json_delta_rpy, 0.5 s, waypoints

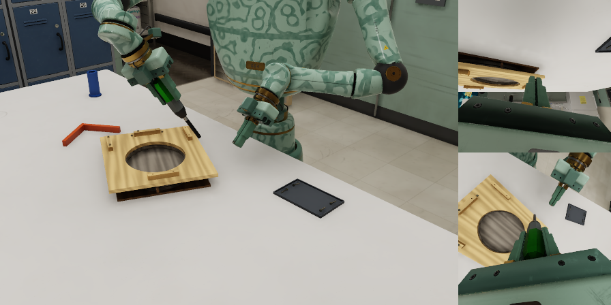R 487 -97 986, -37 36 -86, -6 91 41, 30. L 387 48 847, 65 -29 -70, 55 82 17, 2. Base. Camera 1433 482 1402, -81 -36 -46, -40 91 0

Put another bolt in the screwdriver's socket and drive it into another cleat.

{"right": {"position": {"x": -9.4, "y": 64.5, "z": -13.4}, "rotation": {"roll": 6.6, "pitch": 6.1, "yaw": 0.0}, "grip": 0.14}, "left": {"position": {"x": -0.1, "y": 0.1, "z": 0.0}, "grip": 0.00}, "base": {"forward": 0.0, "left": 0.3, "turn_left": 0.0}}
